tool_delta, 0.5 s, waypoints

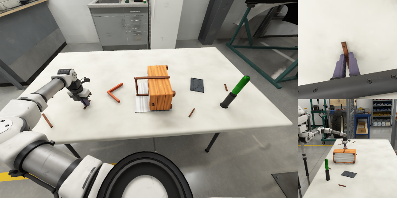R -403 570 455, 0 100 0, 99 0 -15, 9. Base. Head -4 49. Camera 582, 0 76 65, 100 0 0

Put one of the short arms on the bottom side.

R501500474500500500498
